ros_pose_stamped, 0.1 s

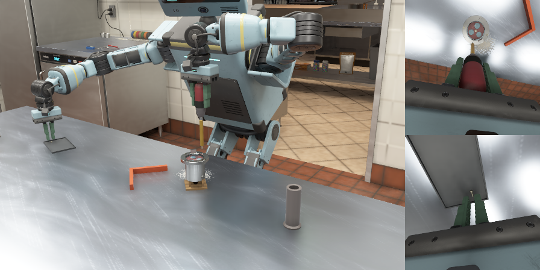R 516 -556 27, 0 0 -100, 94 -35 0, 10. L 440 206 271, -1 0 -100, 2 -100 0, 36. Base. Camera 1440 1010 630, -73 -59 -34, -62 79 -3
right_pose: {position: {x: 0.5164, y: -0.5561, z: 0.0266}, orientation: {x: 0.823, y: 0.568, z: -0.001, w: 0.001}}
right_gripper: {position: 0.0100}
left_pose: {position: {x: 0.4401, y: 0.2062, z: 0.2708}, orientation: {x: 1.000, y: 0.012, z: -0.004, w: 0.001}}
left_gripper: {position: 0.0357}
base: {forward: 0.0000, left: 0.0000, turn_left: 0.000}

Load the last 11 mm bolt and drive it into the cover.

right_pose: {position: {x: 0.5177, y: -0.5549, z: 0.0264}, orientation: {x: 0.821, y: 0.568, z: -0.048, w: 0.032}}
left_pose: {position: {x: 0.4390, y: 0.2062, z: 0.2665}, orientation: {x: 1.000, y: 0.012, z: -0.005, w: 0.001}}
left_gripper: {position: 0.0257}
